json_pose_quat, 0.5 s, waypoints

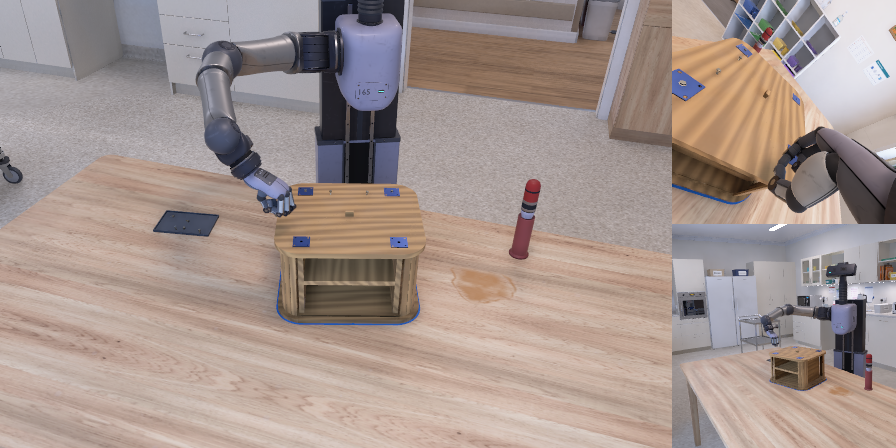R 570 -268 213, 0 3 -100, 45 89 3, 0, tips 15 34 90, 16 45 91, 6 37 59, -8 35 52. Base. Camera 1640 -278 912, -82 10 -56, 11 99 1
{"arm": {"position": [0.570, -0.268, 0.213], "rotation": [0.006, -0.229, -0.973, -0.017], "gripper": 0.000, "thumb": [0.015, 0.034, 0.090], "index": [0.016, 0.045, 0.091], "middle": [0.006, 0.037, 0.059], "ring": [-0.008, 0.035, 0.052]}, "base": [0.000, 0.000, 0.000]}

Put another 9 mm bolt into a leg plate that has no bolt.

{"arm": {"position": [0.649, -0.245, 0.198], "rotation": [0.001, -0.385, -0.923, 0.002], "thumb": [0.016, 0.035, 0.089], "index": [0.016, 0.044, 0.091]}, "base": [0.000, 0.000, 0.001]}
